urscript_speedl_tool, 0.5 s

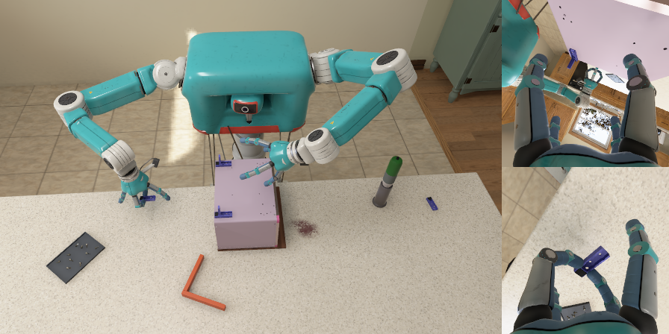R -350 1016 734, 13 99 1, -2 1 -100, 12, tips 0 -13 111, 76 0 122, 0 12 111, -81 0 120. L 7 822 721, -77 59 26, 45 79 -42, 126, tips 0 73 123, 73 0 123, 0 -73 123, -73 0 123. Base. Camera 1088, -1 76 65, 100 1 0

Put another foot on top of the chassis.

speedl(in_tool([0.083, 0.001, -0.063, -0.01, 0.15, -0.77]), a=5) # right
rq_move(255) # right
set_thumb([0.000, 0.000, 0.000]) # right
set_index([0.000, 0.000, 0.000]) # right
set_middle([0.000, 0.000, 0.000]) # right
set_ring([0.000, 0.000, 0.000]) # right
speedl(in_tool([-0.010, 0.019, -0.048, 0.74, -0.07, -0.71]), a=5) # left
rq_move(0) # left
set_thumb([0.000, 0.000, 0.000]) # left
set_index([0.000, 0.000, 0.000]) # left
set_middle([0.000, 0.000, 0.000]) # left
set_ring([0.000, 0.000, 0.000]) # left
set_base([0.000, 0.000, 0.000])
